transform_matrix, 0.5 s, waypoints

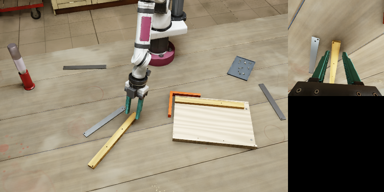R 362 -215 802, 17 -20 -97, 74 67 0, 37. Camera 1045 -352 1668, -65 18 -74, 26 97 0
matrix: -0.645 0.744 0.173 0.362 0.718 0.668 -0.196 -0.215 -0.261 -0.002 -0.965 0.802; gripper: 0.037

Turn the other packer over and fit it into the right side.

matrix: -0.640 0.749 0.171 0.361 0.723 0.662 -0.197 -0.215 -0.261 -0.002 -0.965 0.773
